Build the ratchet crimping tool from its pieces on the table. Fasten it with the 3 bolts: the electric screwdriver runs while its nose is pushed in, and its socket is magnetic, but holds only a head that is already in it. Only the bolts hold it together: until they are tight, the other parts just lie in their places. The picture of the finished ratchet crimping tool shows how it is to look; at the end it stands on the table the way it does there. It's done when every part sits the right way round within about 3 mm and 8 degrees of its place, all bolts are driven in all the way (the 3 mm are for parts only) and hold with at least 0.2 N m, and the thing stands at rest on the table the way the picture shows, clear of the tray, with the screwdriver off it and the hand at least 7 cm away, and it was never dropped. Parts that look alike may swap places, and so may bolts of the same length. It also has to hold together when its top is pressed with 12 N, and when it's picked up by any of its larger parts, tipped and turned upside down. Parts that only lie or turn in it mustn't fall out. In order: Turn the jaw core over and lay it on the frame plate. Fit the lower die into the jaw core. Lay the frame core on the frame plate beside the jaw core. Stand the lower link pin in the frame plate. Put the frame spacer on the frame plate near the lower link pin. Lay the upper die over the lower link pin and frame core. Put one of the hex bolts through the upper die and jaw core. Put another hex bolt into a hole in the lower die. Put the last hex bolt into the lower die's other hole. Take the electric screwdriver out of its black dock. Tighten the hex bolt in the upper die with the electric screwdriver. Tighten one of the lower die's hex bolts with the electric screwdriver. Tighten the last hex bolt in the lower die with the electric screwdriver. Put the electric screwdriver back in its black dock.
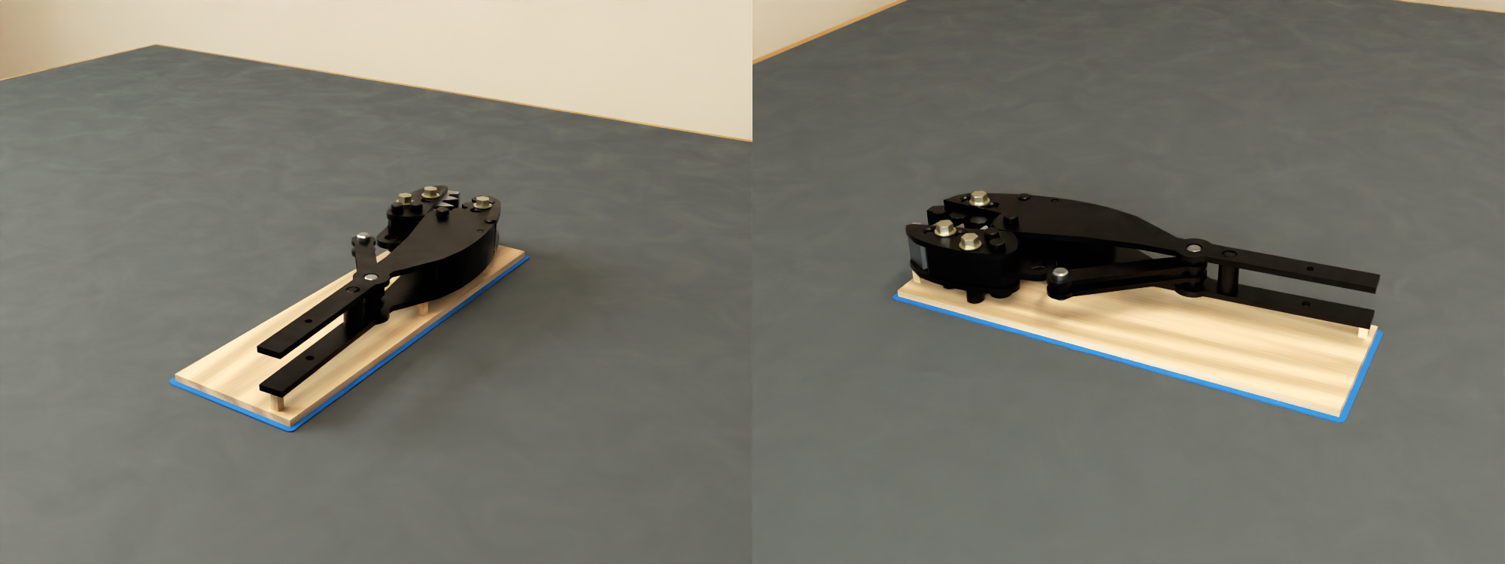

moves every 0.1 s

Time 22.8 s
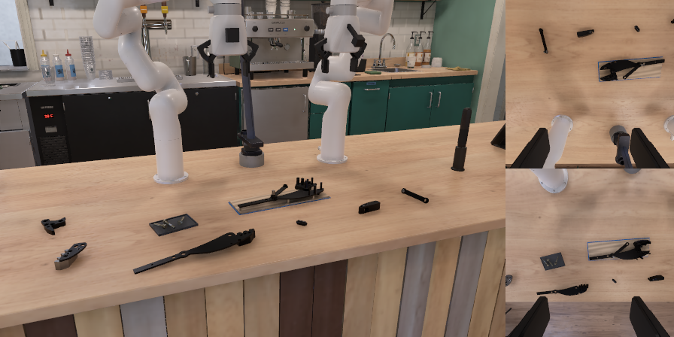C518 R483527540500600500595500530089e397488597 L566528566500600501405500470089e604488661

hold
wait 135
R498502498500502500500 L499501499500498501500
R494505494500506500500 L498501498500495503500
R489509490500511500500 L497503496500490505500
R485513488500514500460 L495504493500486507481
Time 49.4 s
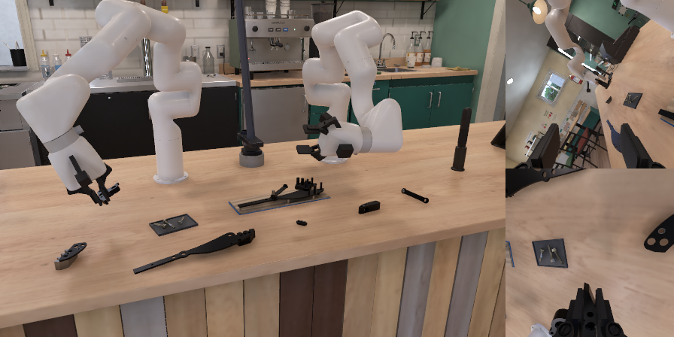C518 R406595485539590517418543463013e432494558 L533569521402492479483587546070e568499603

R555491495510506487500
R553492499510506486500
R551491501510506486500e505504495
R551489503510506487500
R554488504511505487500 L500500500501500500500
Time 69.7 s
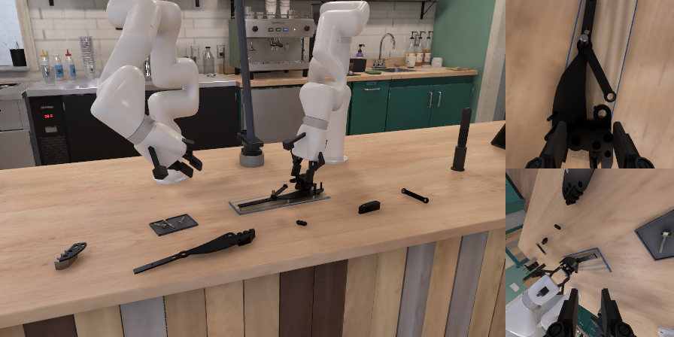C518 R459583505567568530426561526028e428485577 L538608554476596485443498582054e577484636

L501506500
L501506500
L501505500
L501504501
L501504501
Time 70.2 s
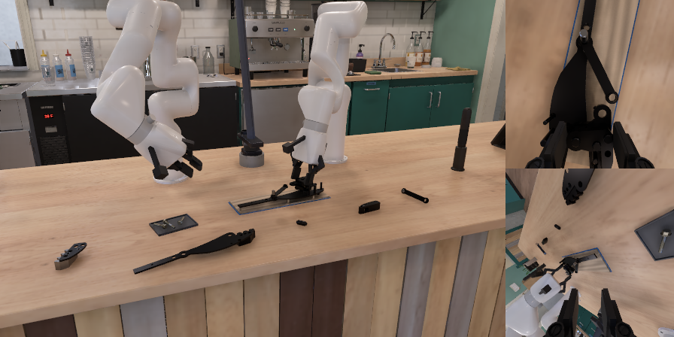C518 R459583505567568530426561526028e428485577 L538611554476596485443498582054e575484634

L500505501
L500505501
L500503501
hold
hold
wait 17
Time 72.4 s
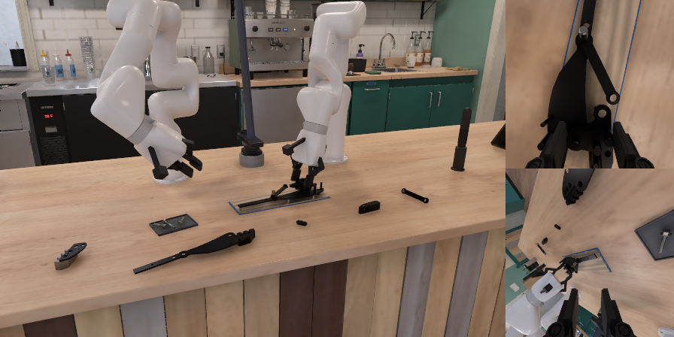C518 R459583505567568530426561526028e428485577 L538612554476596485443499582054e573485633

L500502501500500500515
L500502501500500500507
hold
L500499499
hold
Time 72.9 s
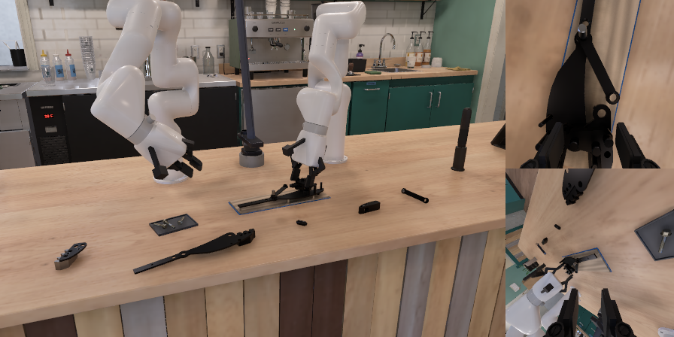C518 R459583505567568530426561526028e428485577 L538613554476596485443499582062e573485633

hold
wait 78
R498500499500500501500
R492501496500501503500 L500497500
R485502489499502505527 L500493500
R474503480498503509500 L500488500
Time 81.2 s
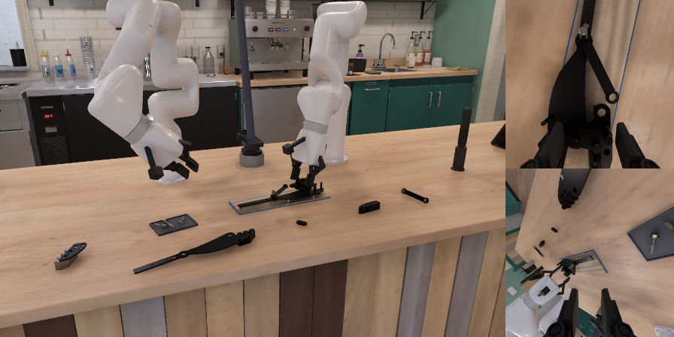C518 R455584503564571528424558527028e428486576 L538611554476596485443499582062e574484634

R467504474498503512500 L502484500500501500500
R460506471498504514500 L510479499500503499500
R459510471497504515500 L520477498500506498500
R459513470497504514500 L532476497499509497500
R458516470497505514500 L541476495499512496500
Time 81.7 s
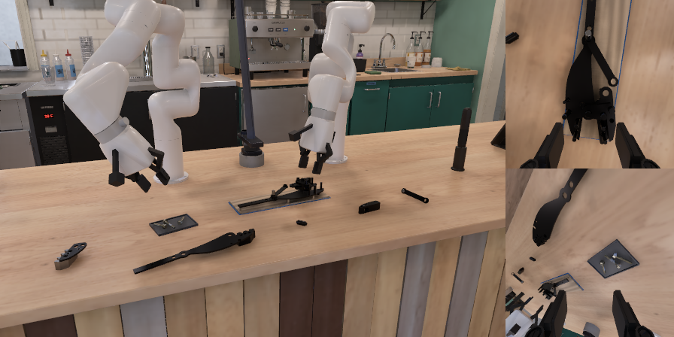C518 R435588487546586521413539530054e432489567 L546600553478596486450501587062e585483644

R460517470496505514500 L545476495499513496500
R460517470496505514500 L545477496499514496500
R460517470496505514500e510515477 L546480495499514495500
R458517470495505514500 L546484495500515495500e511502508
R460518469495504513500 L547488496500515496500
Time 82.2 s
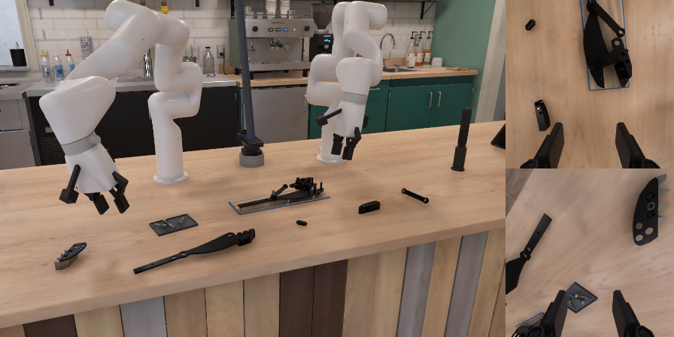C518 R412597470524596511409519537054e436497555 L571589551482598488475507597062e593484653

R461520469495505513500 L549491498500515496500
R465520472495505512500 L546494500500515496500
R469519474495504511500 L545494499499514496500
R474518480496503509500 L540497500499512496500
R481514485497503507500 L530499500500509497500
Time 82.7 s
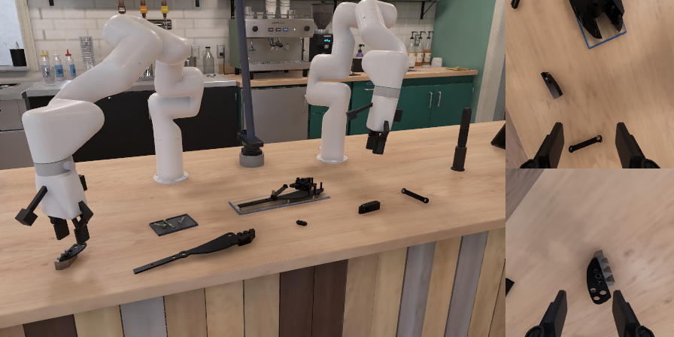C518 R394608456504600502410503543054e437507543 L596585551486599491502509600062e595485654

R487509490498502505500 L519501500500506498500
R493505496 L509500499500503499500
R497501498498500501500 L504501500
hold
R501500500500500500500
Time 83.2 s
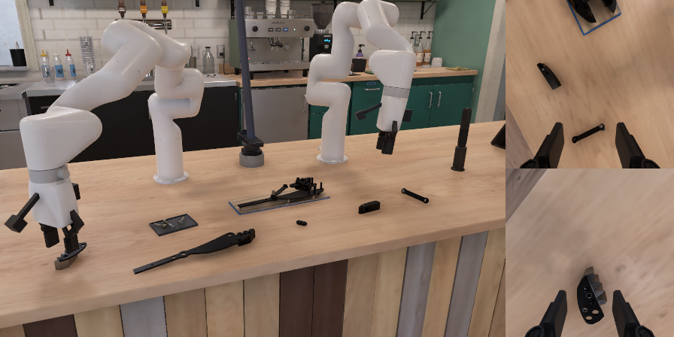C518 R390610453500600499410500545055e437510540 L601585551487599492508509599062e595484653

R500500500
hold
hold
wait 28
R500501500
R500504501
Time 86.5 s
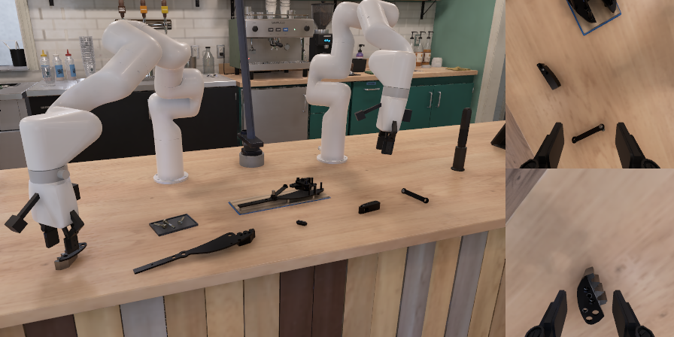C518 R390610453500600500410500545055e437510540 L601585551487599492508509599062e595484653

R501509501
R501514501499500500500
R501515500
R499512501e503506496
R499508501
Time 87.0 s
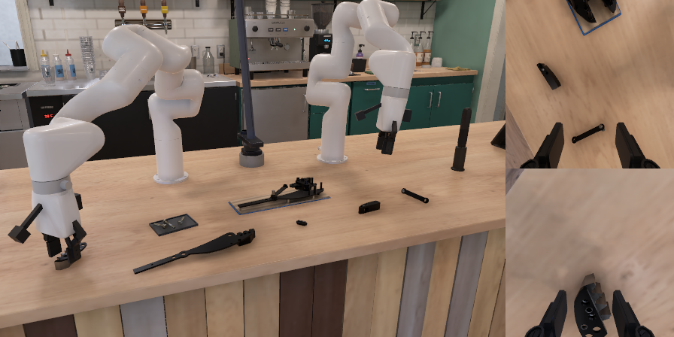C518 R390617454500600499410500545055e438512539 L601585551487599492508509599062e595484653

R500505501
R500503501
hold
hold
R500500499500500500469
hold
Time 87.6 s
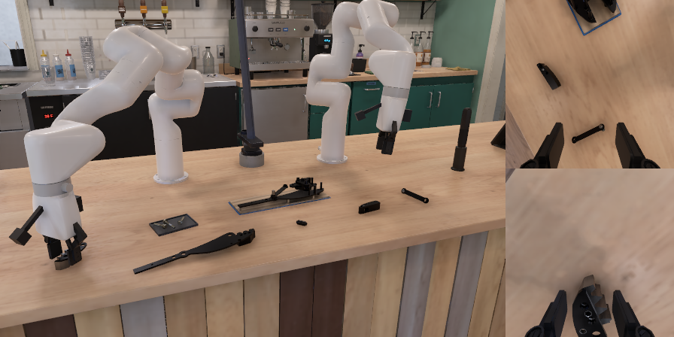C518 R390618454500600499410500545054e438513538 L601585551487599492508509599062e595484653

hold
hold
hold
hold
hold
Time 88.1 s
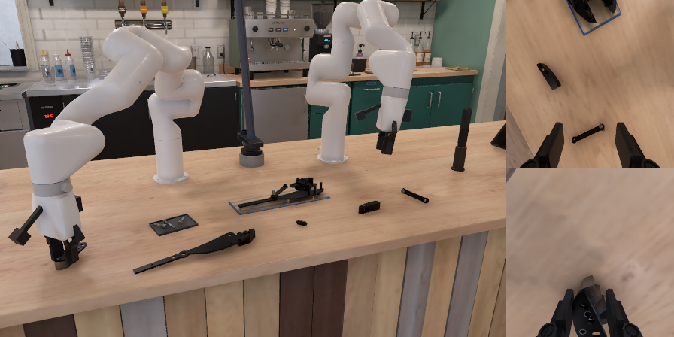C518 R390618454500600499411500545038e438513538 L601585551487599492508509599062e595484653

hold
hold
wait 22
R500498500
R500496499
R499491499
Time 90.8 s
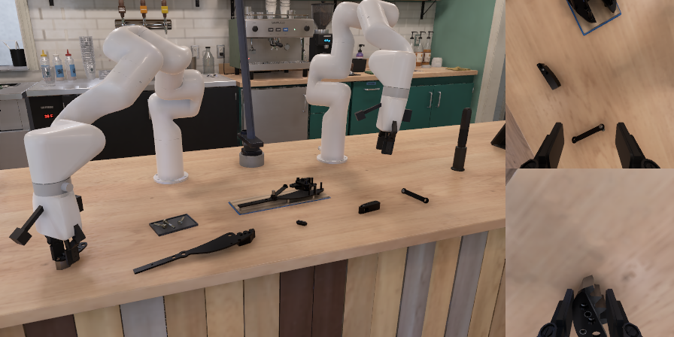C518 R391618454500600499410500544038e438513538 L601585551487599492508509599062e595484653

R498484499
R499479499
R501480500
R508481502500497500500
R519482505500493500500
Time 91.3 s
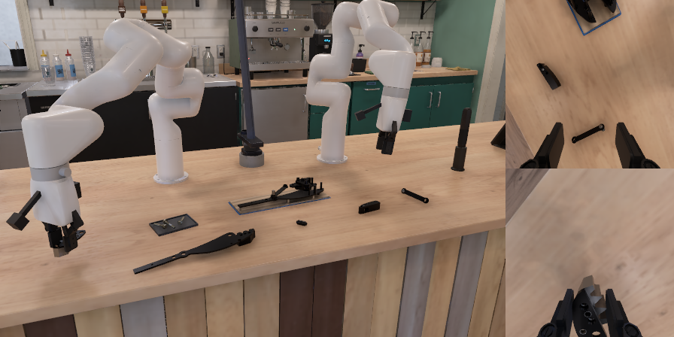C518 R392608454500600499410501543038e438508542 L601585551487599492508509599062e595484653

R533486508501488500500
R543489512501485500500
R548490513500484500500
R549493515500483500500e512485524
R549496518501483500500
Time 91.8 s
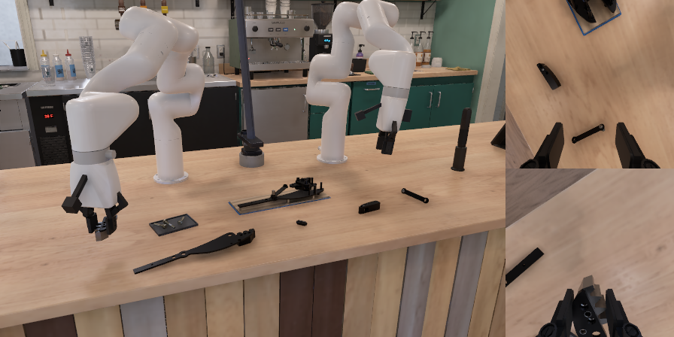C518 R414602460500600499401501516038e444499554 L601585551487599492508509599062e595484653

R548495520501483500500
R546494519500483500500
R546495520500483500500
R547495521501483500500
R547495522501483500500
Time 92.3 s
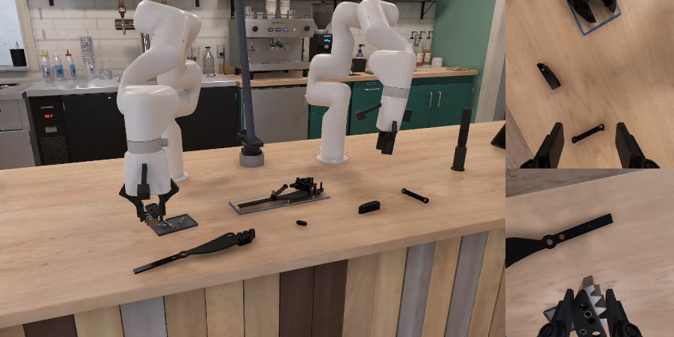C518 R440600472500600499401500484038e444492567 L601586551487599492508509599062e595484653

R547495522500483500500
R548495522500483500500
R547494522501483500500
R546495524501483500500
R544496525500483499500
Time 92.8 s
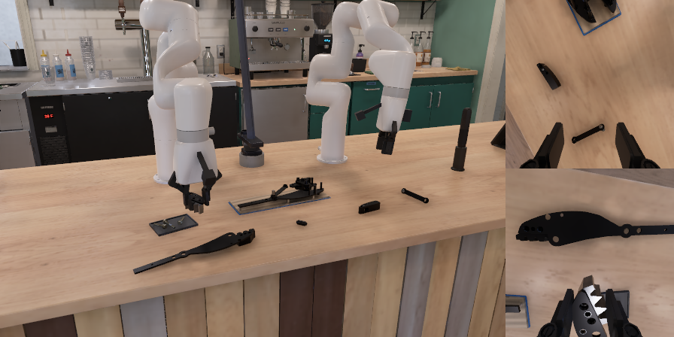C518 R466597485501600500412500452038e442488576 L601586551487599492508509599062e595484653

R542496527500483499500
R543497528500483500500
R545498528500483500500
R542500528501483500500
R540499528500484500500
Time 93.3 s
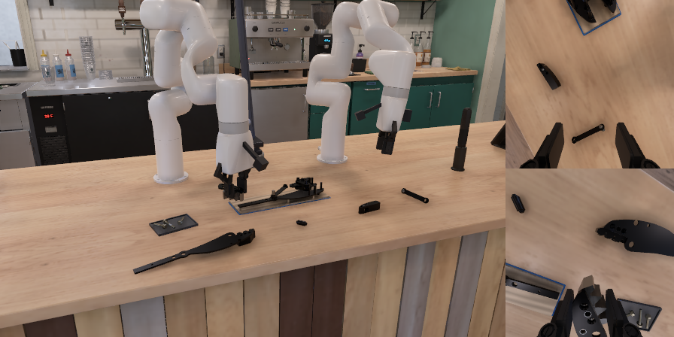C518 R490597500501600500432501427038e441486581 L601585551487599492508509599062e595484653

R540500531500483500500
R540501532500482500500
R539501532500483500500
R542500535500483500500e511502508
R542500537500482500500
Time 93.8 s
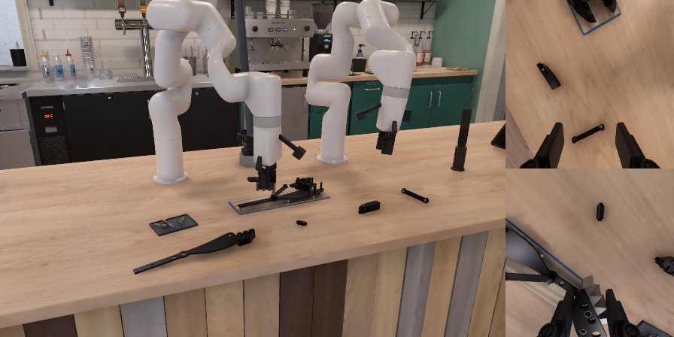C518 R512597519501600500460501408038e445487585 L601585551487599492508509599062e595484653

R536501535500483500500
R534502535500483500500
R536501537500482500500
R533501536500483500500
R531502537500483499500
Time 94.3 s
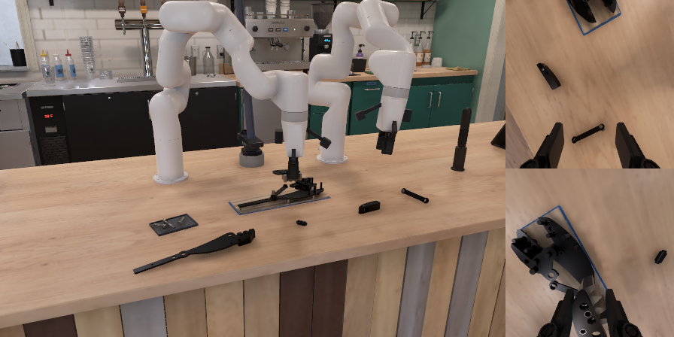C518 R530598536501600500489500401038e451488588 L601585551487599492508509599062e595484653

R529504537500484499500
R526503532500486500500
R523504529500487500500
R520505527500488500500
R516505521500490500500
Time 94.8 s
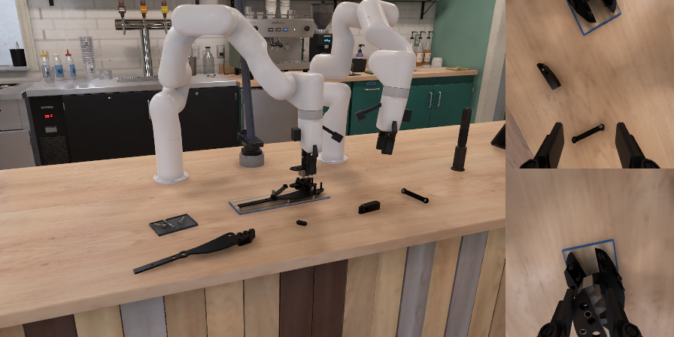C518 R545601556501600500519500402038e457491590 L601585551487599492508509599062e595484653

R512506516500492500500
R508506510500495499500
R504505506
R501502500500500500500
R500501500
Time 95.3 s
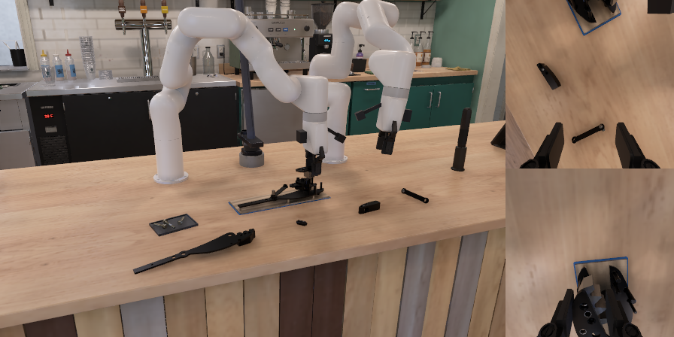C518 R549604562501600501527500404038e460492591 L601585551487599492508509599062e595484653

hold
hold
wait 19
R500499501499499500500
hold
hold
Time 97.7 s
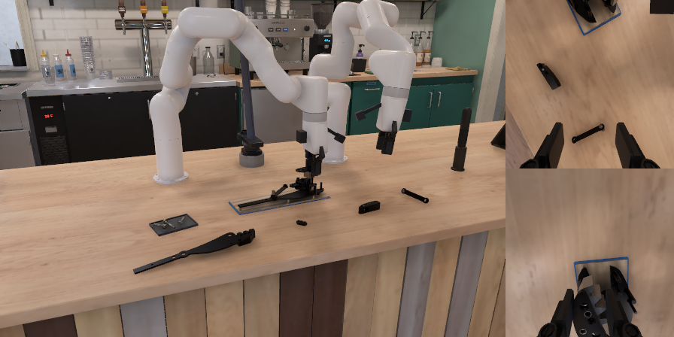C518 R549604562501600500528499404038e460492591 L601585551487599492508509599062e595484653

R500500500
R500501500
R499503501
R499504501
R499504500
R499503499
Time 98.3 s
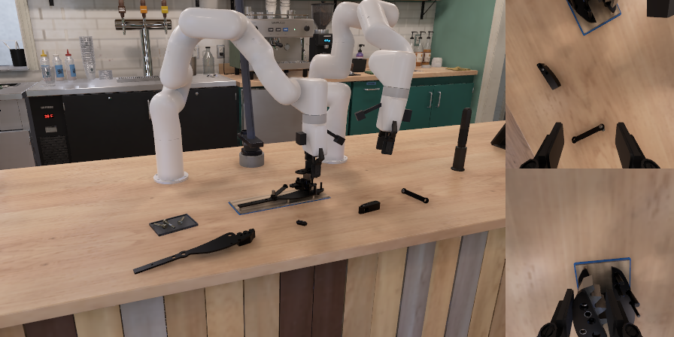C518 R548606562501600500528499404038e460492591 L601585551487599492508509599062e595484653

R500502499
R501500500
R501499501
R500500501
R499500500
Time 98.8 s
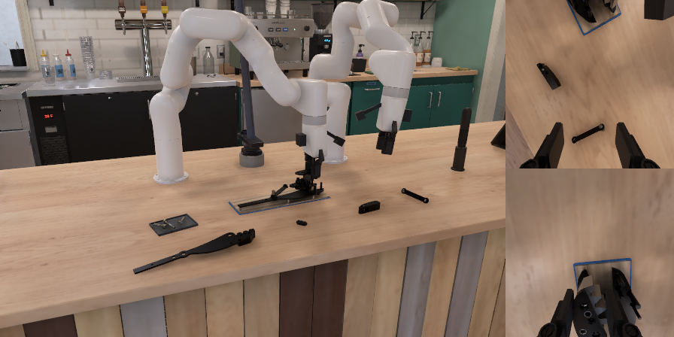C518 R548606562501600500528499404038e461493591 L601585551487599492508509599062e595484653

hold
R500500498
R501500498
R502499499
R502499501e501500504
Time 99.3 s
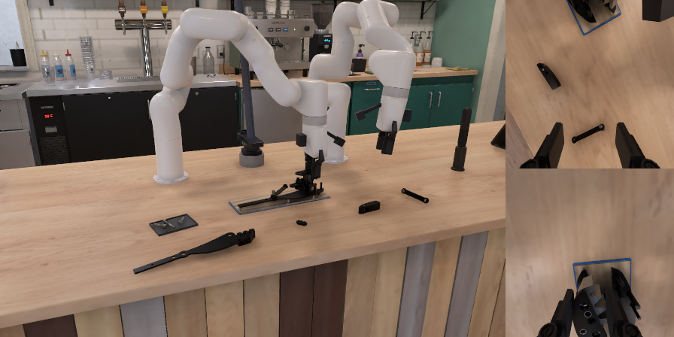C518 R548606562501600500528500404038e461493590 L601585551487599492508509599062e595484653

R500499502
R498499502
R498500500
R499500497
R501500497
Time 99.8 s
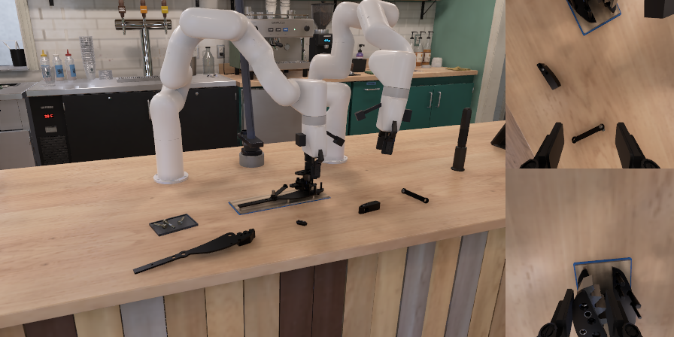C518 R548606562501600500528499404038e461492591 L601585551487599492508509599062e595484653

R502501497
R501501500
hold
hold
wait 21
R500500502
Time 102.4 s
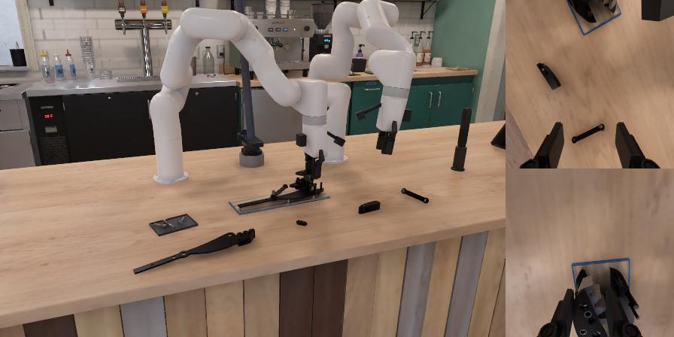C518 R548606561501600499528499404037e461493591 L601585551487599492508509599062e595484653

R500499502
R500497501
R500495499
R501494499
R501495500499500499500
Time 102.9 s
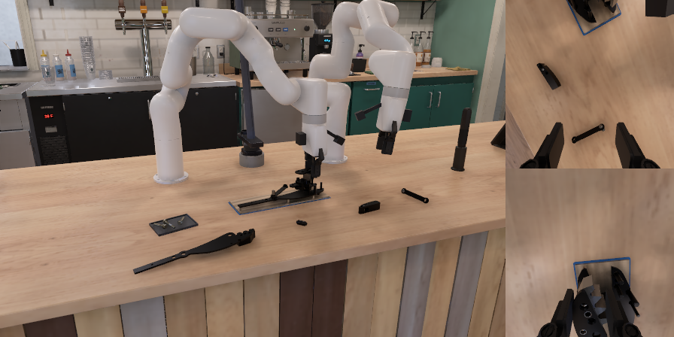C518 R548605562501600500528499404037e460492591 L601585551487599492508509599062e595484653

hold
R500498500
R500499499500501500500
hold
R500499500
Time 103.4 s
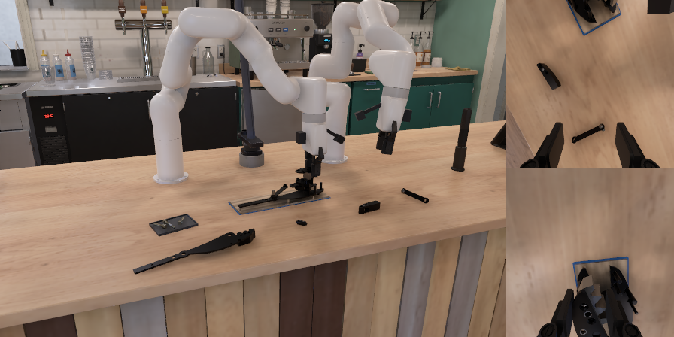C518 R548605562502600499527498404037e460492592 L601585551487599492508509599062e595484653

hold
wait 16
R500499500499500500500
hold
R500501500
R500503500
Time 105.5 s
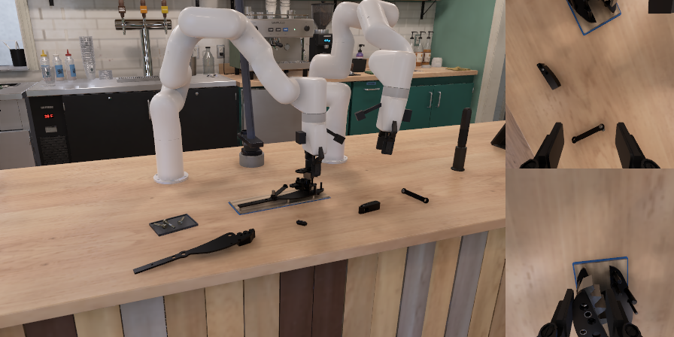C518 R548605562502600498527498404037e460492592 L601585551487599492508509599062e595484653

R500504500
R500503501
R500501501
R500500501
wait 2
R499499500
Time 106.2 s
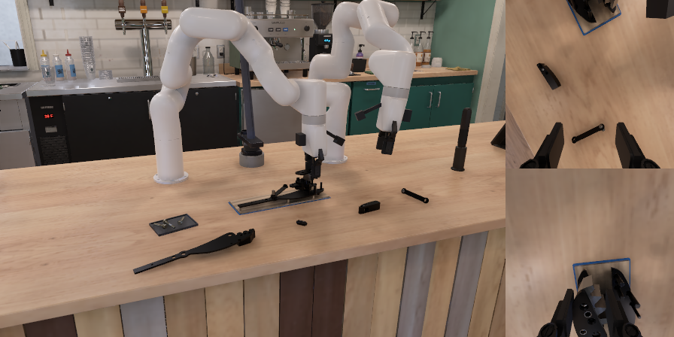C518 R548606562502600498527498404037e460492592 L601585551487599492508509599062e595484653

R498500499
R500500498
R501500498
R502500500
R502500502
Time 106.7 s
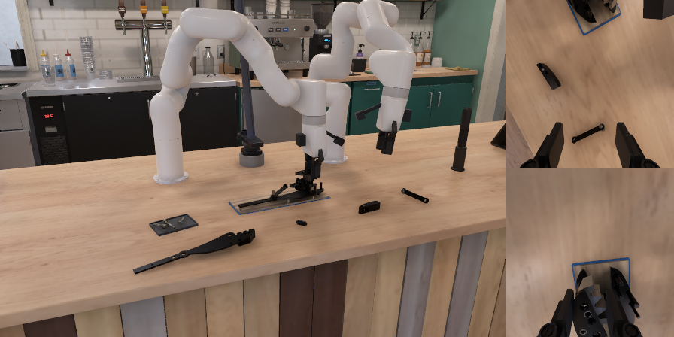C518 R548606561502600498527498404037e461492592 L601585551487599492508509599062e595484653

R501500502
R499500502
R498499501
R498499500
R500500498
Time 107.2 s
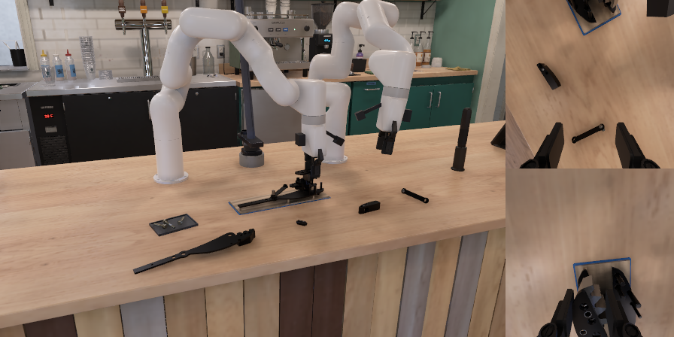C518 R548606562502600498527498404037e460492592 L601585551487599492508509599062e595484653

R502500497
R502500499
R501500501
hold
hold
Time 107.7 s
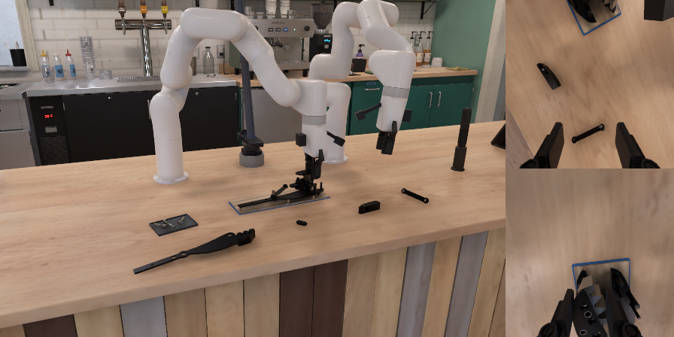C518 R548606562502600498527498404037e461493592 L601585551487599492508509599062e595484653

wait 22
R501499501500500499500
R500500501
R500502501500500499500
R500505501
R500507501
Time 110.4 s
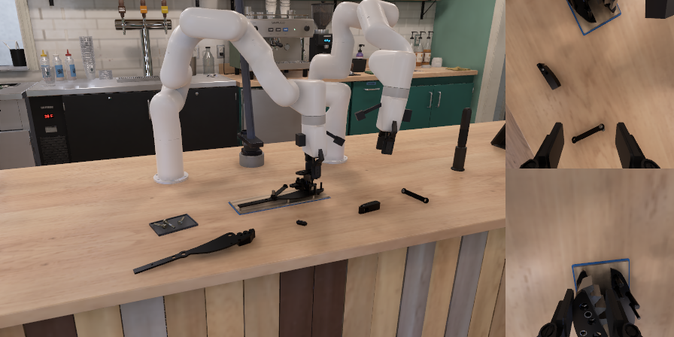C518 R549607562503600498527497404037e460492592 L601585551487599492508509599062e595484653

R499509500
R497510500
R498508500
R498509501
R498511501
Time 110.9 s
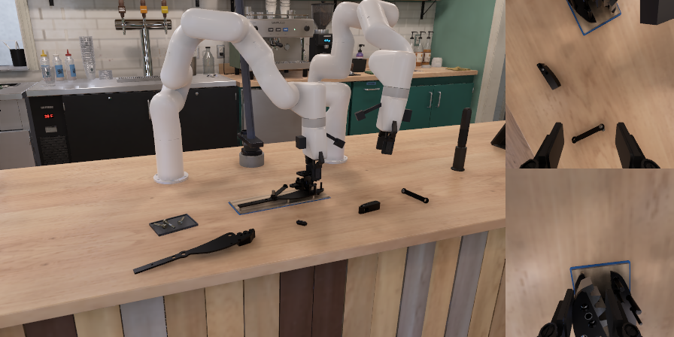C518 R549608561504600497527496404037e461493591 L601585551487599492508509599062e595484653

R499499500500500500500
R499498501
R499498501501500501500
hold
hold
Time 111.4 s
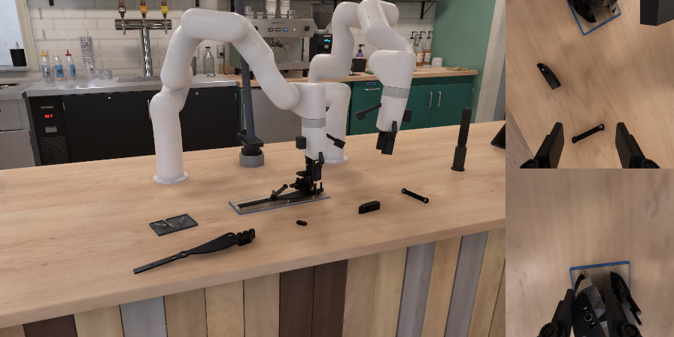C518 R549609561504600497527496404037e462493592 L601585551487599492508509599062e595484653

hold
hold
hold
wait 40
R499498501
R498498502500500499500
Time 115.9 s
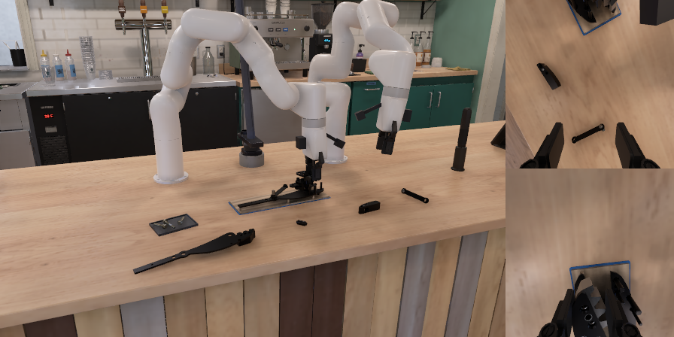C518 R549609561504600497527496404037e462493591 L601586551487599492508509599062e595484653

R498498502499500497500
R498498502498500497500
R498498502498500497500
R499498501498500497500
R499498501498500497500
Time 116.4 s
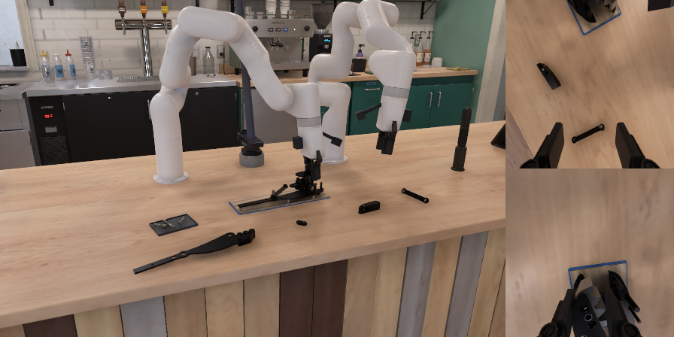C518 R548608562511599493527490404037e459491592 L601586551487599492508509599062e595484653

R500497501498500497500
R500497501498500497500
R500497501498500496500
R500498501498500496500
R500498501
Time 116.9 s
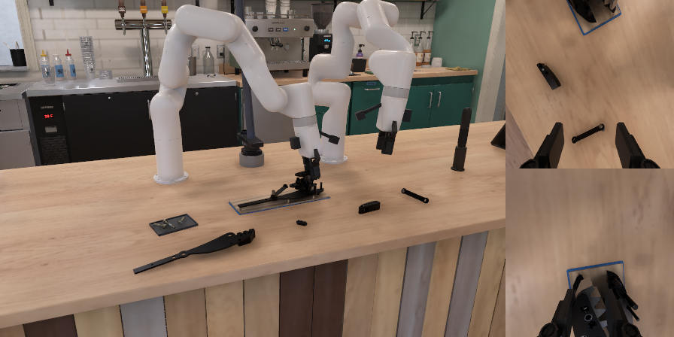C518 R548608562517598488526484405037e457490593 L601585551487599492508509599062e595484653

hold
R500500501
R500502501
R500504500
R500505500
R500505500
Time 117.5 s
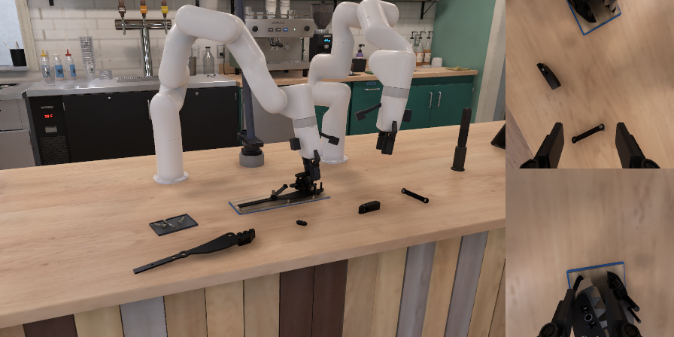C518 R548609562517598489526485405037e457490593 L601585551487599492508509599062e595484653

R500507500
R500499500
hold
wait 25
R500498500500499500500
R500497501
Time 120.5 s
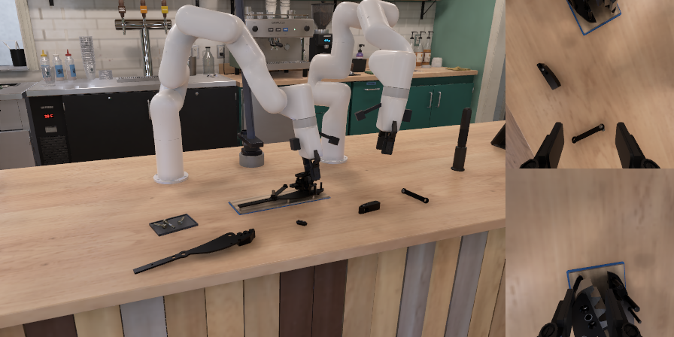C518 R548609562517598489526485405037e457490593 L601585551487599492508509599062e595484653

R500496501
hold
R500498501
R500500501
R500502501
R500504501
R500506501
R500508501
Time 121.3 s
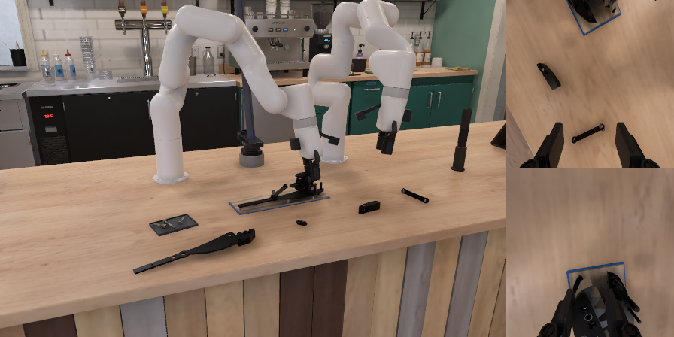C518 R548609562517598489526485405037e457491593 L601585551487599492508509599062e595484653

R500499500
hold
hold
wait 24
R499498501
R498497501
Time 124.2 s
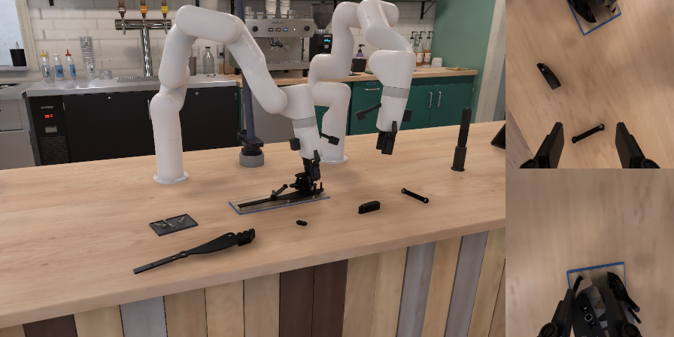C518 R548609562518598489526485405037e457490593 L601585551487599492508509599062e595484653

hold
R498497501500499501500
R498499501
R499501500
R499503500
R499505500
